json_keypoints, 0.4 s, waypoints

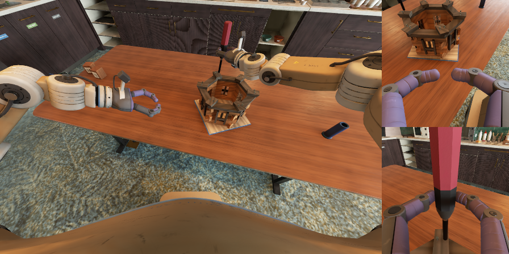R 743 -156 307, 95 27 -17, 27 -96 -3, 23, tips 0 -20 146, 0 19 146. L 422 113 268, 36 -79 -50, -91 -41 0, 15, tips 0 16 130, 0 -15 130. Base. Head 0 55. Camera 94 1 593, 57 0 -82, 0 -100 0
{"right": {"points": [628.9, -188.6, 327.1, 736.8, -135.5, 307.5, 748.3, -176.6, 306.0], "thumb": [0.0, -20.1, 145.7], "index": [0.0, 19.2, 145.7]}, "left": {"points": [379.0, 207.6, 328.3, 405.9, 105.6, 268.4, 437.6, 119.9, 268.3], "thumb": [0.0, 16.0, 130.0], "index": [0.0, -15.3, 130.4]}, "base": [0.0, 0.0, 0.000], "head": [0.000, 0.961]}

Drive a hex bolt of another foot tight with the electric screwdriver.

{"right": {"points": [628.7, -188.0, 321.0, 738.4, -142.0, 299.9, 746.0, -169.0, 298.9], "thumb": [0.0, 6.8, 132.7], "index": [0.0, -17.9, 125.7]}, "left": {"points": [378.8, 207.4, 328.6, 405.6, 105.5, 268.6, 437.3, 119.8, 268.6], "index": [0.0, -15.4, 130.3]}, "head": [0.001, 0.961]}
